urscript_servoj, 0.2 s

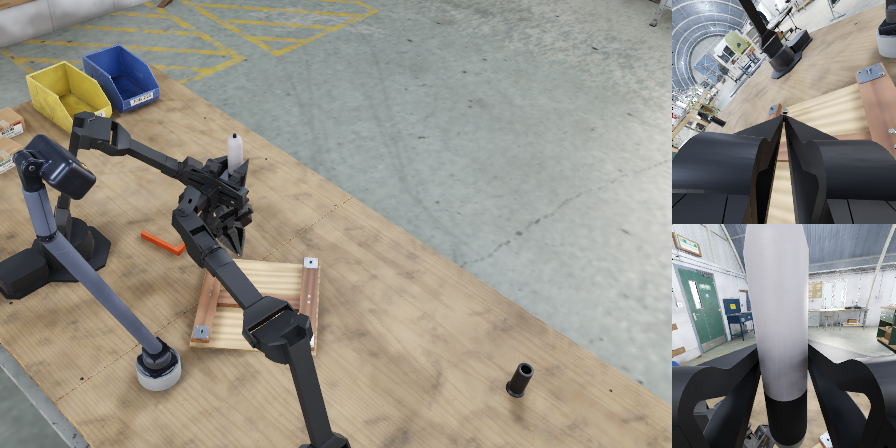R joints 85 25 54 -89 70 -101, 299 51 448, 97 25 5, 25 -97 0, 32. L joints 37 17 110 84 65 13, 303 55 153, -31 -89 -33, -60 45 -66, 2. Camera -453 -778 1339, 59 43 -69, 66 -74 10
servoj([1.4812, 0.4286, 0.9393, -1.5560, 1.2267, -1.7686]) # right
rq_move(132) # right
servoj([0.6510, 0.2936, 1.9138, 1.4734, 1.1283, 0.2314]) # left
rq_move(248) # left

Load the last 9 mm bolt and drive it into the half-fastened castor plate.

servoj([1.4911, 0.4202, 0.9337, -1.5290, 1.2619, -1.7923]) # right
rq_move(174) # right
servoj([0.6819, 0.2081, 2.0793, 1.7776, 1.1524, 0.3326]) # left
rq_move(255) # left
